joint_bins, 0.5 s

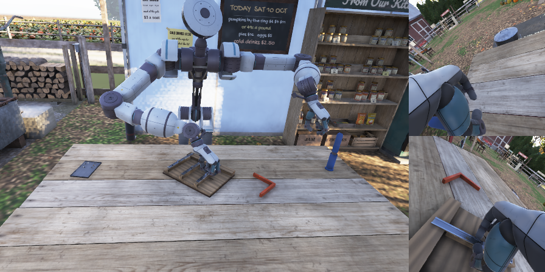R joints 83 38 -89 110 39 -51 39, 619 33 31, 0 0 -100, 71 71 0, 4, tips 24 39 133, 27 72 135, 9 56 79. L joints 102 96 -87 120 54 -63 64, 569 584 254, 0 0 -100, -87 -50 0, 13, tips 24 -35 134, 26 -82 136, 8 -55 93. Torso joints 482. Base. Camera 1658 -118 750, -90 10 -43, 9 100 5

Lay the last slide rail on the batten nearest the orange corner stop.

127 129 128 128 129 130 128 29 128 124 128 127 135 128 128 126 136 128 128 128 128 128 128 128 28 128 128 128 128 128 128 128 128 128 128 128 128 128
